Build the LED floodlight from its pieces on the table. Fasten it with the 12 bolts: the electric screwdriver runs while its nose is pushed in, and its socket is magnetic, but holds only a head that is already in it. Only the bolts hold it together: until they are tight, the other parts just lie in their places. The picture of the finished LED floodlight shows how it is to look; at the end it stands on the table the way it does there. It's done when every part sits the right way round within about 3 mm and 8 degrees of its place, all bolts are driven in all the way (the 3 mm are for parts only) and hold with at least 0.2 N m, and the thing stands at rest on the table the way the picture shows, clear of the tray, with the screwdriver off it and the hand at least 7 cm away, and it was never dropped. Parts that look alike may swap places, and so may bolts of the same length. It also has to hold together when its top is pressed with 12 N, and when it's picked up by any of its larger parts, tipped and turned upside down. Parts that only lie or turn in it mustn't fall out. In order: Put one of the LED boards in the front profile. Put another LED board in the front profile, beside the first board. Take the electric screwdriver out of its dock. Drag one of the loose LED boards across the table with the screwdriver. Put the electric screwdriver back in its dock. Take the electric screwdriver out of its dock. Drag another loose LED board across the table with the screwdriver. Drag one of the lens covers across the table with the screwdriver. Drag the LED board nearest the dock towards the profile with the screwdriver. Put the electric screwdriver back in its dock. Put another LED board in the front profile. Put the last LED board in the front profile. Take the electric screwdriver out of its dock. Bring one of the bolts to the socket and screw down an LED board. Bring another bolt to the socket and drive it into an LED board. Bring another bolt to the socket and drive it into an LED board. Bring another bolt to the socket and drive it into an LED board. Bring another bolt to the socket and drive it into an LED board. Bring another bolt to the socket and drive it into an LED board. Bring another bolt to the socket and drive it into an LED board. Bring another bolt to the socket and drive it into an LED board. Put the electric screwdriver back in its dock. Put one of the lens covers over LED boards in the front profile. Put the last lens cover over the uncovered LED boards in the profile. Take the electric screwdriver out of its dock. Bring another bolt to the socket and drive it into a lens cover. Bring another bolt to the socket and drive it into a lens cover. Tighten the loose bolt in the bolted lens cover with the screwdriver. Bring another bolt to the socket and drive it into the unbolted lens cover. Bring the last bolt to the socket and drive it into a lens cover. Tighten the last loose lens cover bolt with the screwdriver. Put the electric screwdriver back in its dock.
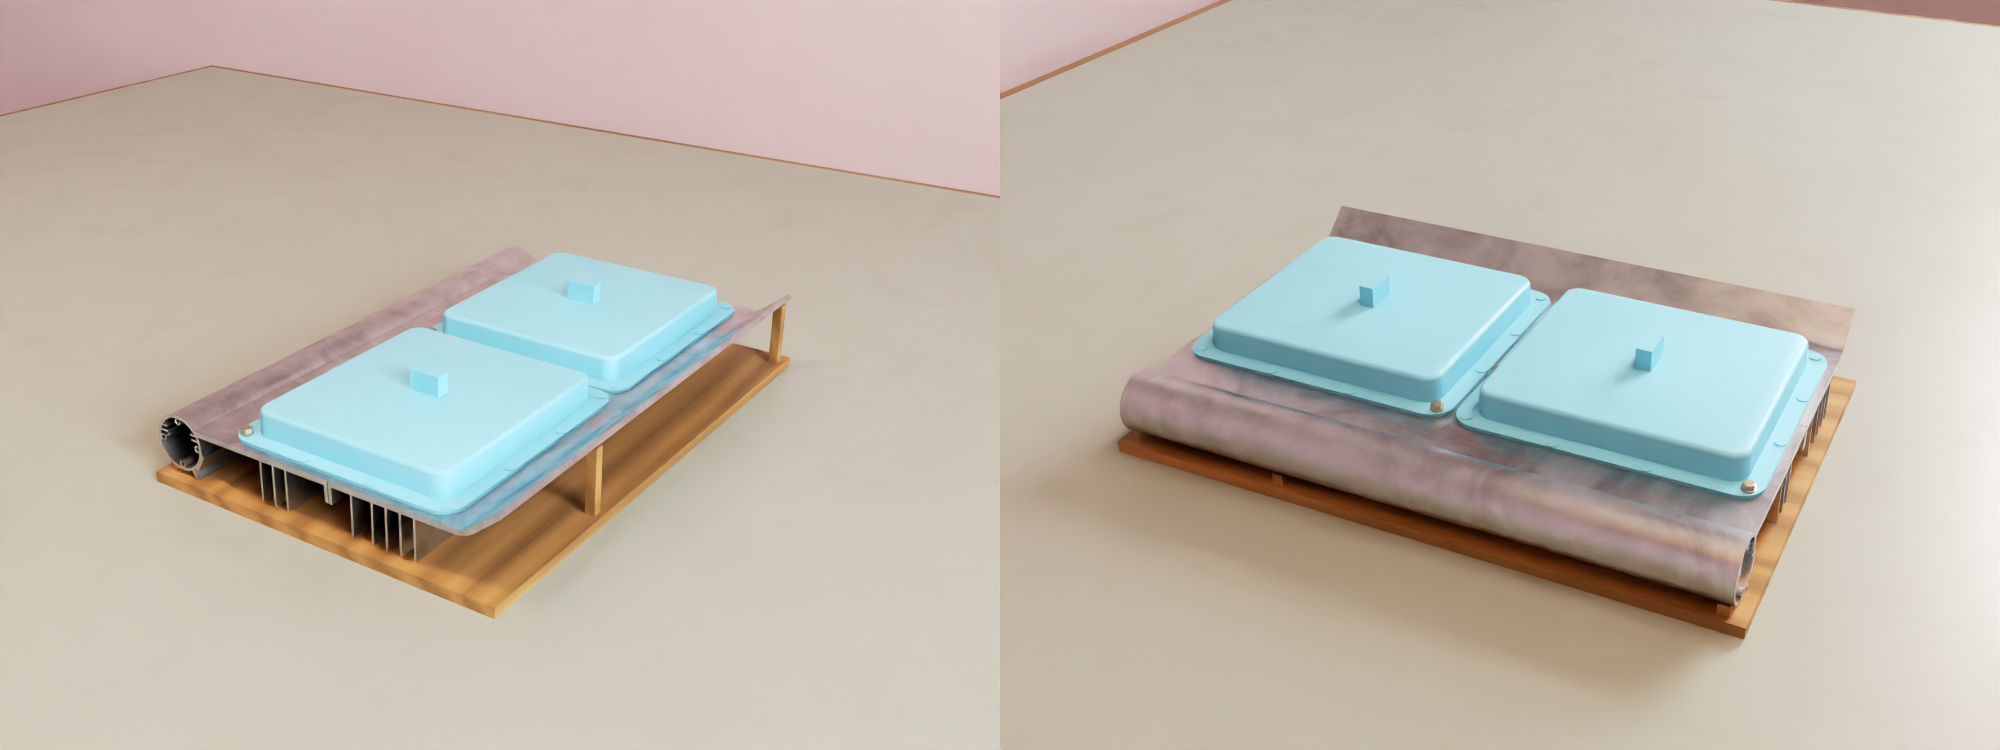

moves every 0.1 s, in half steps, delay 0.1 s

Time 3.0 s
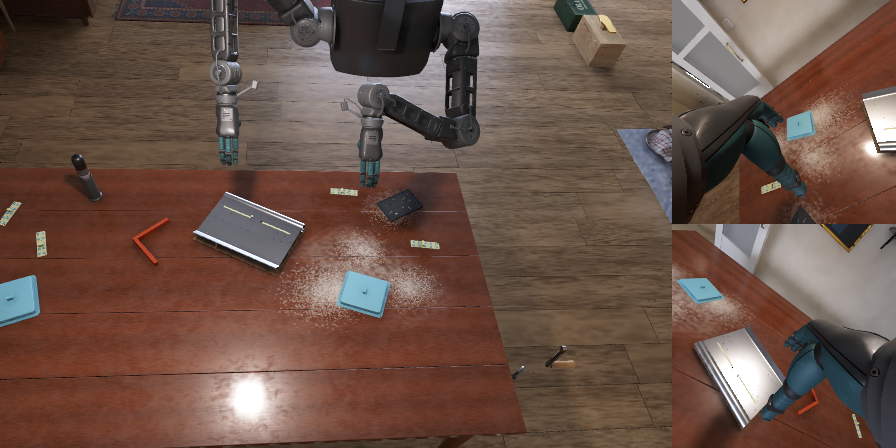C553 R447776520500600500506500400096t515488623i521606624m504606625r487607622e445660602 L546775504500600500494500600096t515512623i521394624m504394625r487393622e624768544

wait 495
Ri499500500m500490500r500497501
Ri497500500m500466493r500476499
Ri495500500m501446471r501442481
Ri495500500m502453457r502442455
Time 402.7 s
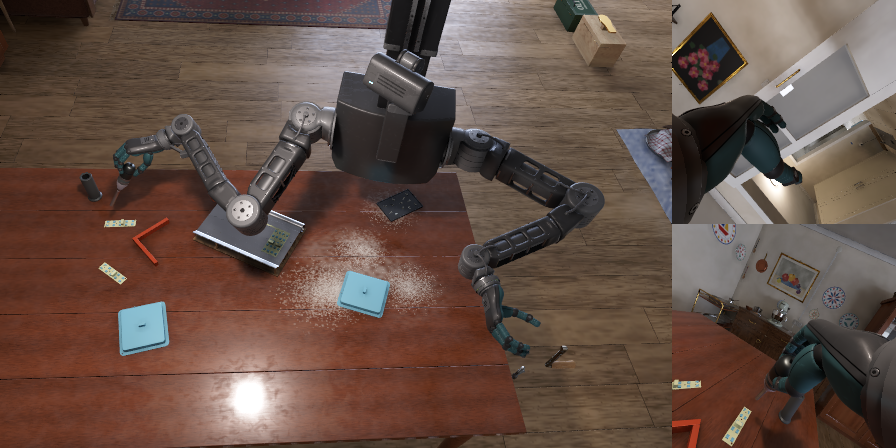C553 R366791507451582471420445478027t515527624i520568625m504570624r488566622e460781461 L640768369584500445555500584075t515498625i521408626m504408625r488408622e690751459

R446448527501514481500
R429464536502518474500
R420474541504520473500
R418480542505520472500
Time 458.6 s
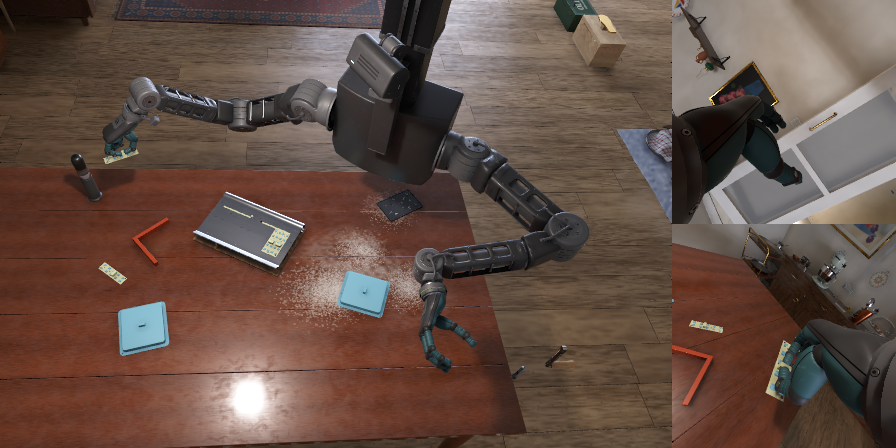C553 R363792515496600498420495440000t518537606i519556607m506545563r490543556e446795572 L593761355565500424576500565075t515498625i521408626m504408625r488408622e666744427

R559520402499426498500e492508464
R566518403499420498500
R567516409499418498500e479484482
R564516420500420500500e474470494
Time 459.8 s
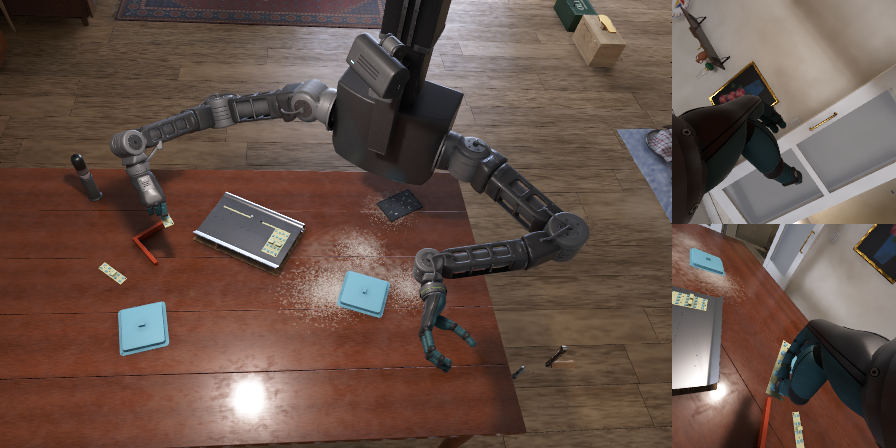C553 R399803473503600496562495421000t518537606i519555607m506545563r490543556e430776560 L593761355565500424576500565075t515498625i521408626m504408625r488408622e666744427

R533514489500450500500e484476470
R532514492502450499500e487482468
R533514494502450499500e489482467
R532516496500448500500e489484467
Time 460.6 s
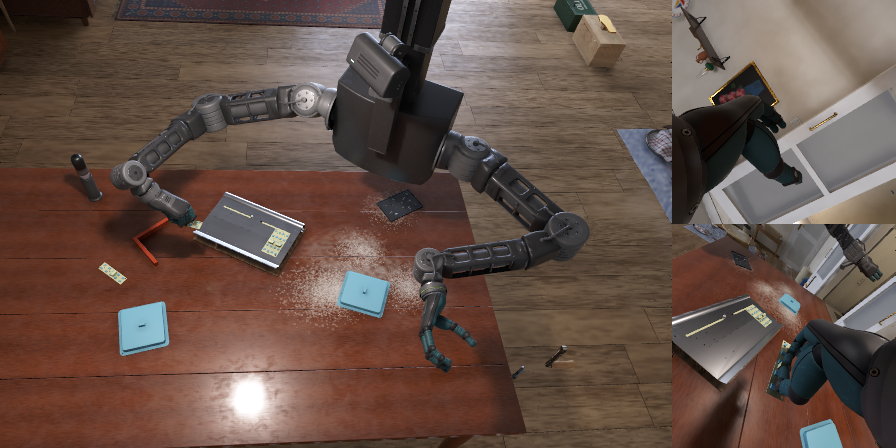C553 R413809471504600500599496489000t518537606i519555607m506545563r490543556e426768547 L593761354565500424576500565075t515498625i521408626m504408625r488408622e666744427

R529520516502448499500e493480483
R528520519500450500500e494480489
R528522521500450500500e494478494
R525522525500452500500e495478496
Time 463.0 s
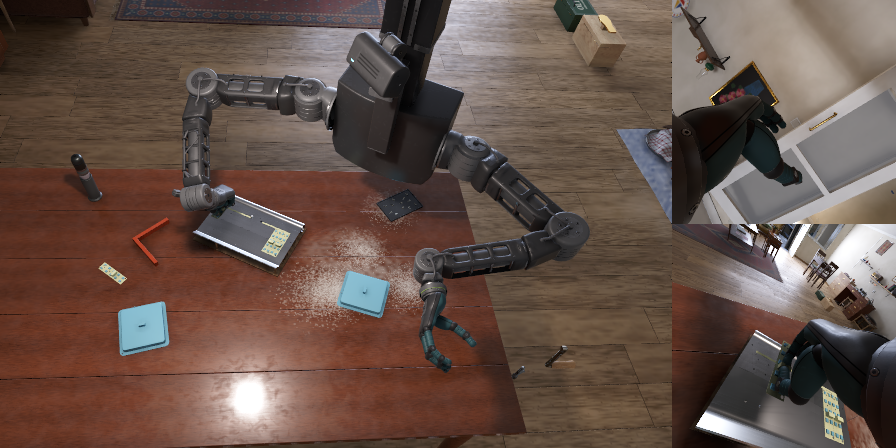C553 R436826499502600505546495589000t518537606i519555607m506545563r490543556e423751555 L593761355565500424576500565075t515498625i521408626m504408625r488408622e666744427

hold
R500500500
hold
hold
hold
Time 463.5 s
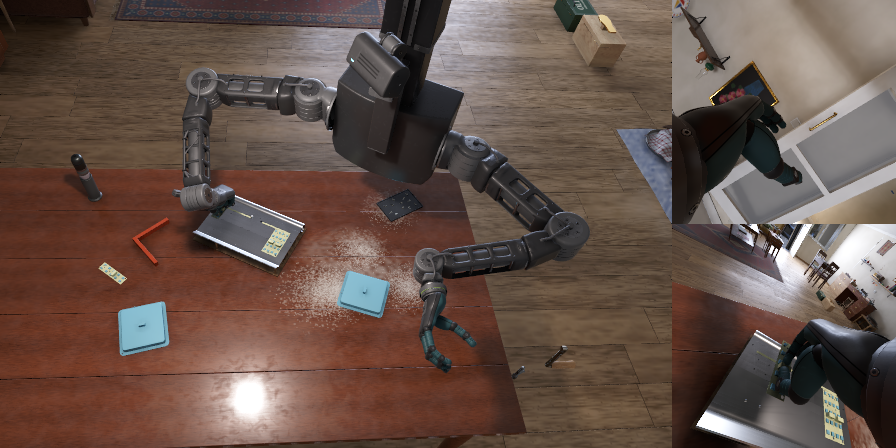C553 R436826499501600505545495589000t518537606i519555607m506545563r490543556e423751555 L593761355565500424576500565075t515498625i521408626m504408625r488408622e666744427

hold
R500504500i501496498
R500518500
R500536500e498502488
R500556500t500503498
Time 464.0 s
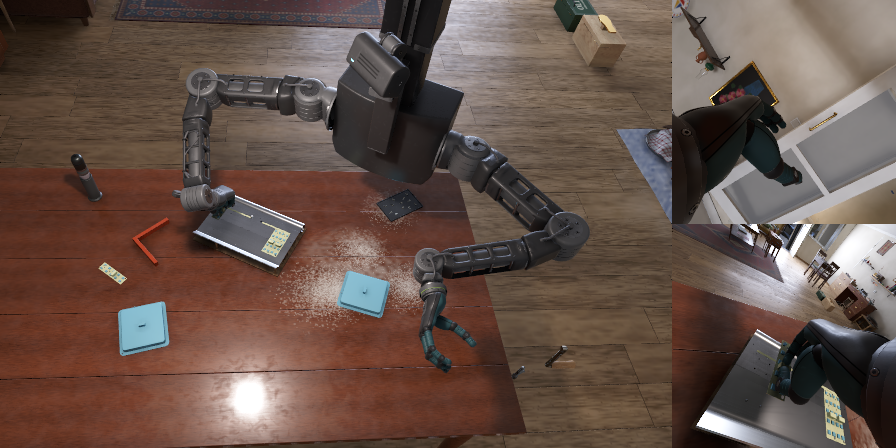C553 R436828499501600505545495589000t518537606i519555607m506545563r490543556e423751555 L593761355565500424576500565075t515498625i521408626m504408625r488408622e666744427

R500564500
R501560502
R501544502t501504498
R498522501
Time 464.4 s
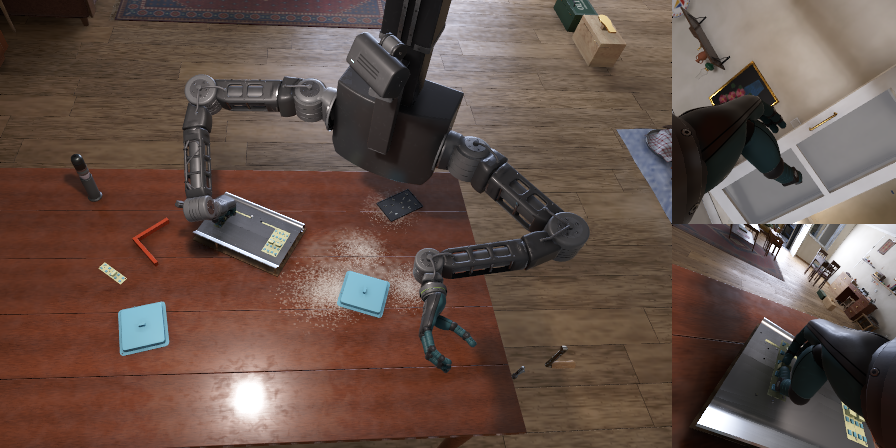C553 R436842499502600505545495589000t517537606i519555607m506545563r490543556e423754550 L593761355565500424576500565075t515498625i521408626m504408625r488408622e666744427

hold
R500500500
hold
hold
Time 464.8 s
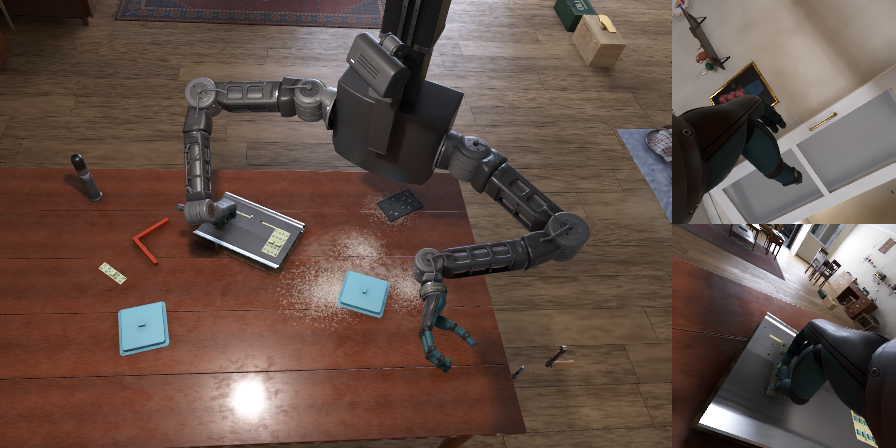C553 R436843499501600505545495589000t518537606i519555607m506545563r490543556e423755550 L593761355565500424576500565075t515498625i521408626m504408625r488408622e666744427

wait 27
R500502500
R502510499500502500500
R503514501503502501500
R503512501
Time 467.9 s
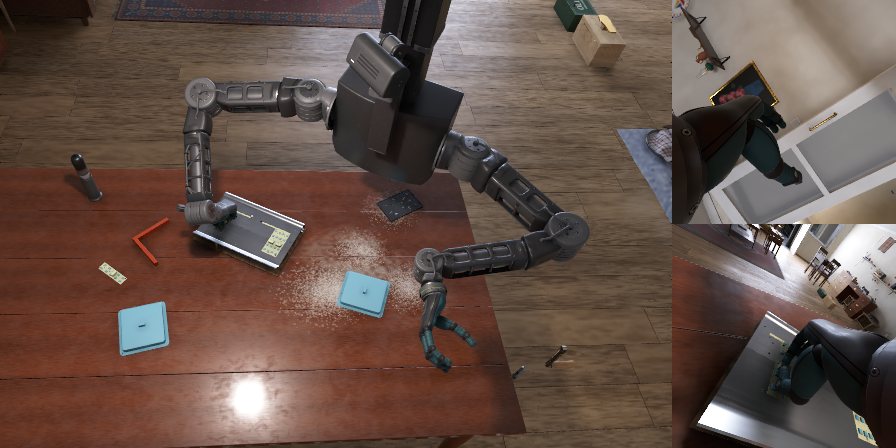C553 R436845499501600505546495589000t518537606i519555607m506545563r490543556e423755549 L593761355565500424576500565075t515498625i521408626m504408625r488408622e666744427

R502508499
R499506498
R499506498
hold
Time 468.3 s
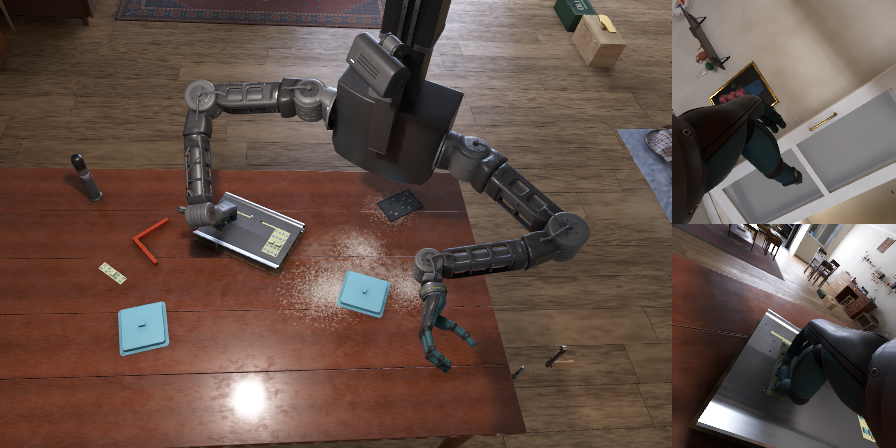C553 R436846499501600506546494589000t518537606i519555607m506545563r490543556e423756548 L593761355565500424576500565075t515498625i521408626m504408625r488408622e666744427

R502502499
hold
R504502500
hold
R504502503
hold
R501502502
hold
R500502500
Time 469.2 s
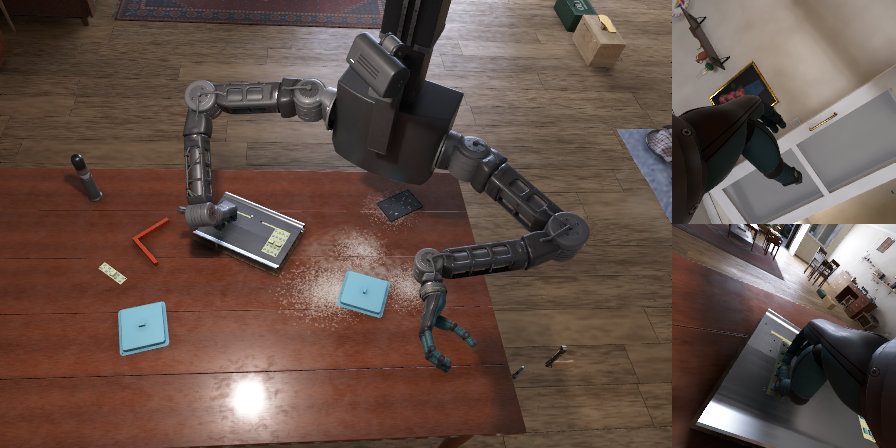C553 R436846499501600506546494589000t518537606i519555607m506545563r490543556e423756548 L593761354565500424576500565075t515498625i521408626m504408625r488408622e666744427

hold
R499502498
R501502497
hold
hold
R502502499
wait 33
R503502501
Rt501503499i500497499
Rt500501500i500499500
Rt500498500i500502500
Rt500496500i500504500
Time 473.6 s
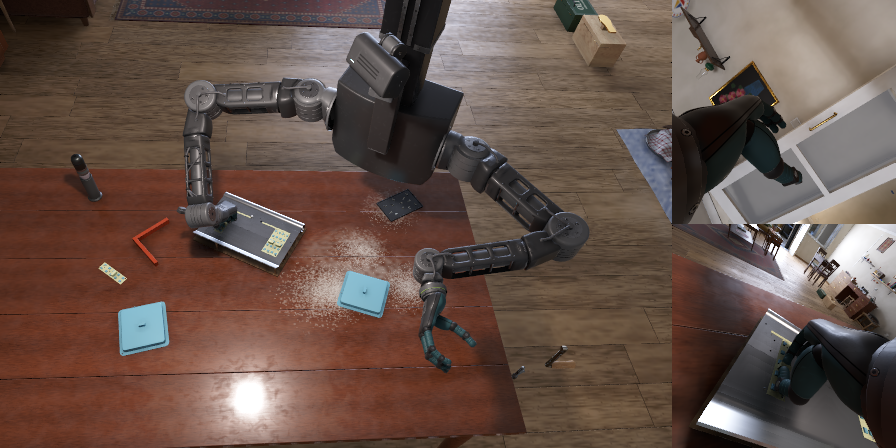C553 R436846499501600506546494589000t518536606i519555607m506545563r490543556e423756548 L593761355565500424576500565075t515498625i521408626m504408625r488408622e666744427

Rt500495501i500504500
hold
R500500500t500498500i500502500
Rt499498501
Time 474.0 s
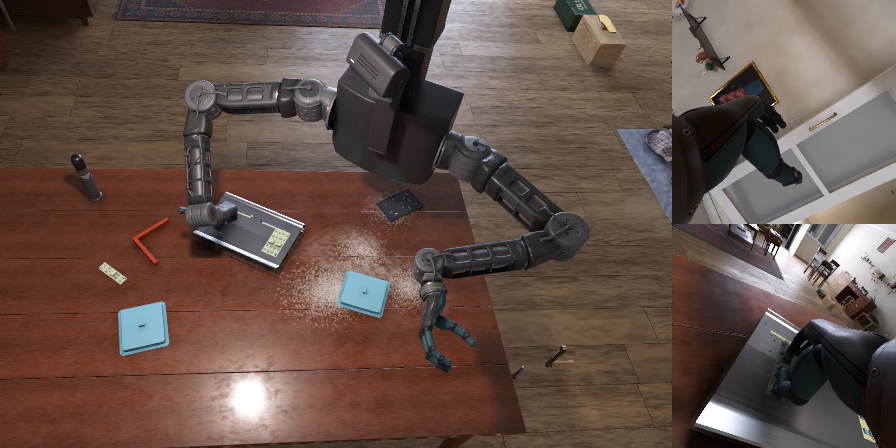C553 R436846499501600506546494589005t519533605i519560607m506545563r490543556e423756548 L593761355565500424576500565075t515498625i521408626m504408625r488408622e666744427

R499494498t499496501i499503500m500499503r500499503
R502476499m500499506r500498506
R512460501t499499501i499502501m500500506r500497507
R529456503m500500506r500499506
R545460503t500501500m500500505r500500504
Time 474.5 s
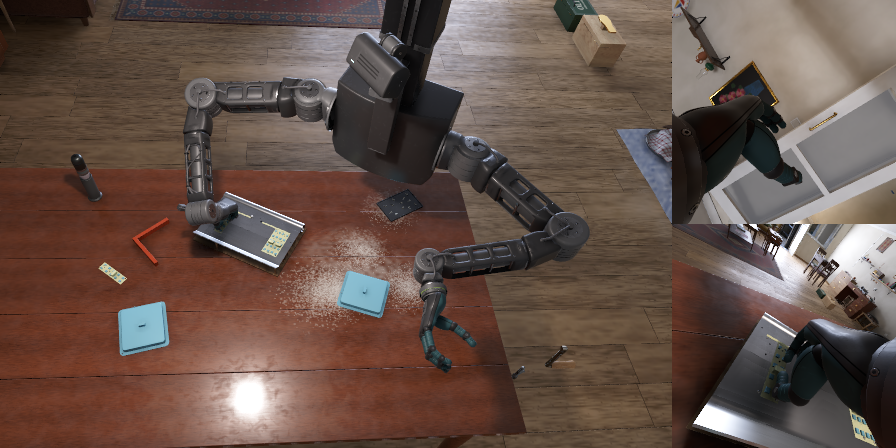C553 R437842499501600506546494589009t518530606i518562607m506544568r490540561e423755550 L593761354565500424576500565075t515498625i521408626m504408625r488408622e666744427

R548468504m500500502
R539476501m500500502
R521486500m500500502r500500501
hold
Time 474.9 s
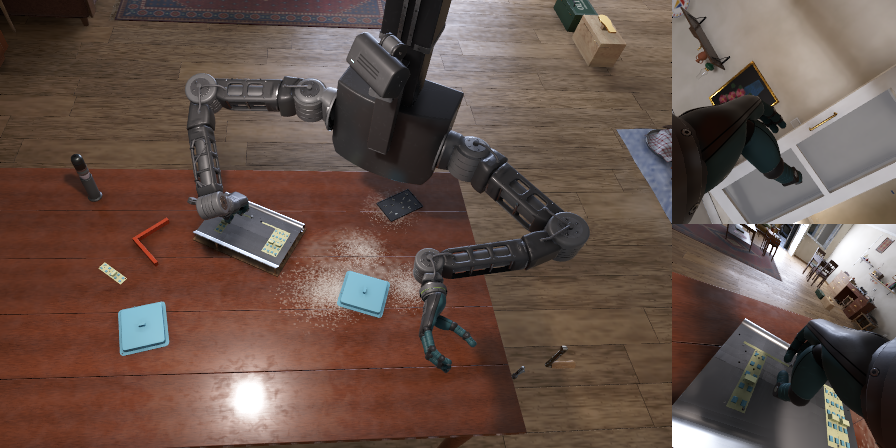C553 R447834499501600506546495589008t517531606i518563608m506544573r490540565e423753552 L593761355565500424576500565075t515498625i521408626m504408625r488408622e666744427

hold
hold
hold
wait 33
R500490500
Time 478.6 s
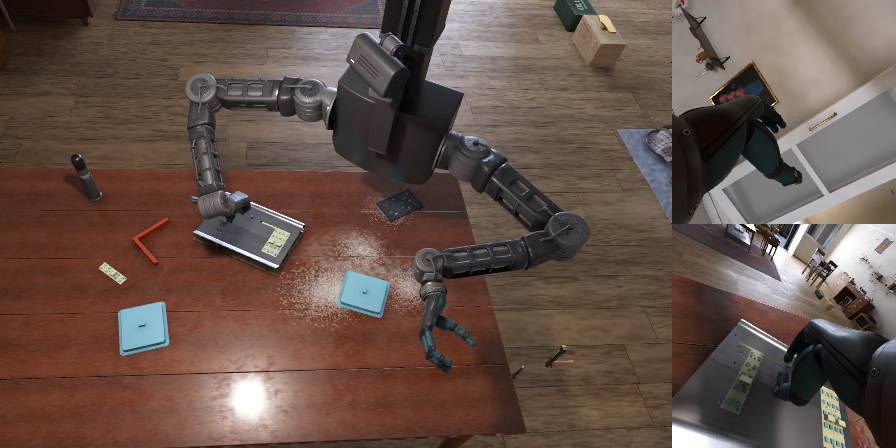C553 R447834500501600506546494589008t517531606i518563608m506544574r490540566e423753552 L593761355565500424576500565075t515498625i521408626m504408625r488408622e666744427

R501470497
R508460485e498486492
R523468458
R534482441
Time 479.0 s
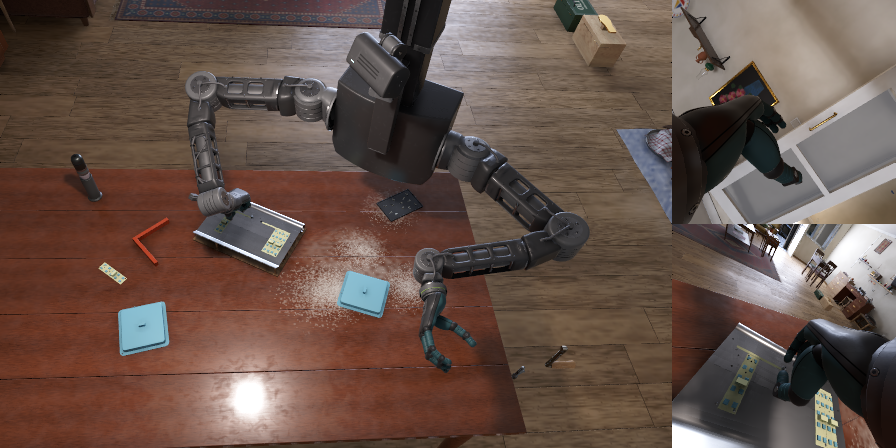C553 R448828497501600506546494589008t517531606i518563608m506544574r490540566e423751549 L593761355565500424576500565075t515498625i521408626m504408625r488408622e666744427

R532494442
R523500458
R510500481
hold
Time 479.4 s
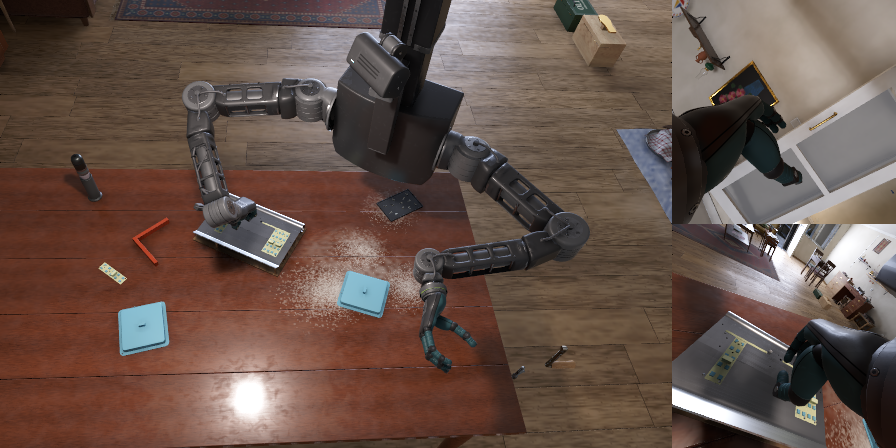C553 R454827486501600506546494589008t517531606i518563608m506544574r490540566e423753540 L593761354565500424576500565075t515498625i521408626m504408625r488408622e666744427

hold
hold
hold
hold
B501501503
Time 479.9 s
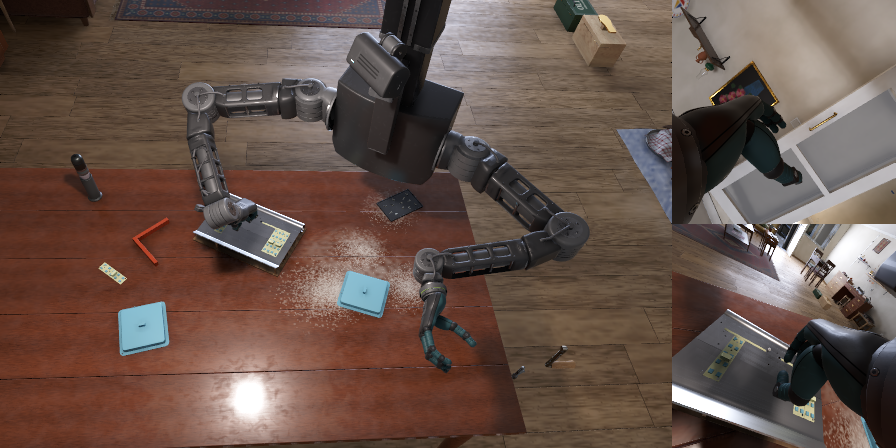C553 R454826486501600506546494589008t517531606i518563608m506544574r490540566e423753540 L593761355565500424576500565075t515498625i521408626m504408625r488408622e666744427

B503502514
B508504531
B513506548
B516508559
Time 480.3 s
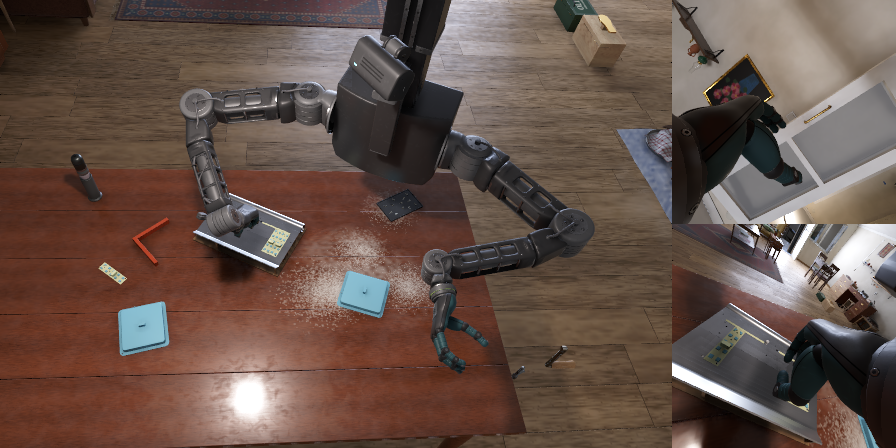C553 R457827478501600506541494591008t517531606i518563608m506544574r490540566e422753532 L603762355570500428572500570075t515498625i521408626m504408625r488408622e671744430

B517508563
B516506560
R498500501 B513504550
B509503535
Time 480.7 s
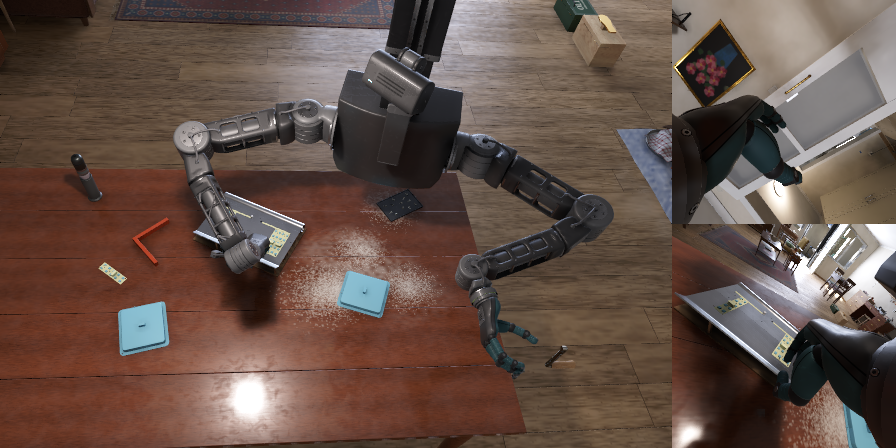C553 R468826451500600506523494597008t517531606i518563608m506544574r490540566e424753499 L634761356581500442558500581075t515498625i521408626m504408625r488408622e687744443

B504501517
hold
hold
hold
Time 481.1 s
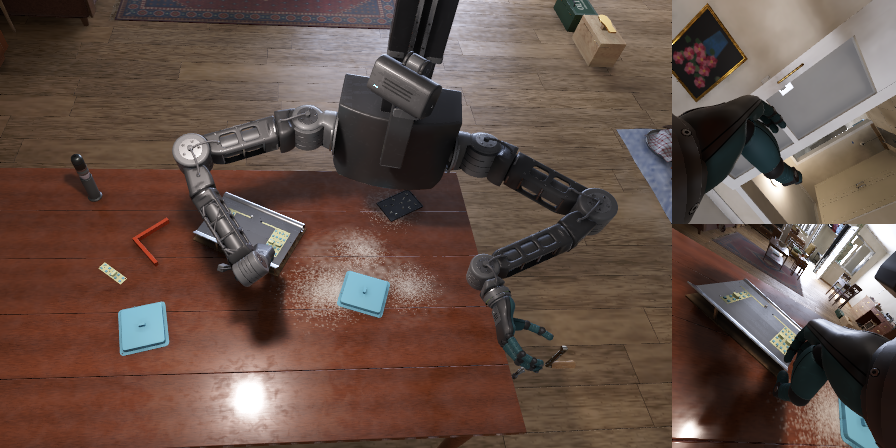C553 R471826445499600506519494598008t517531606i518563608m506544574r490540566e426753487 L641761358584500446554500584075t515498625i521408626m504408625r488408622e691744448

hold
hold
hold
hold
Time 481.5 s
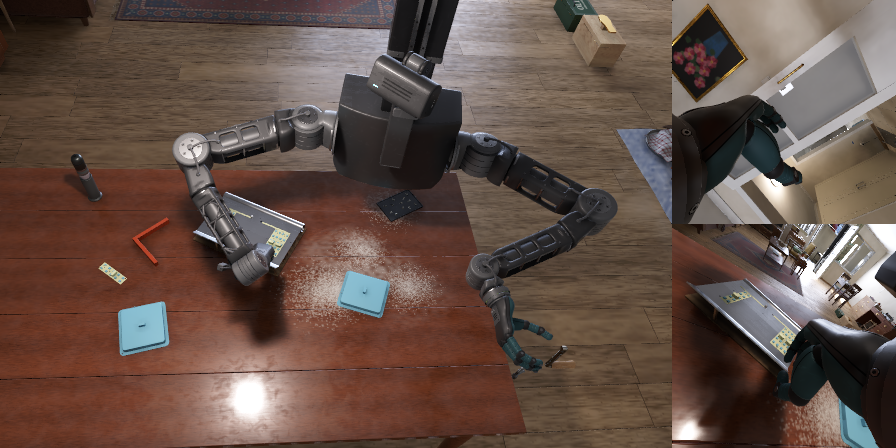C553 R471827445499600506519494598008t517531606i518563608m506544574r490540566e426753487 L641761358584500446554500584075t515498625i521408626m504408625r488408622e691744448

hold
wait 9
R499500498
R497500495497504504500
R495500491496508509500
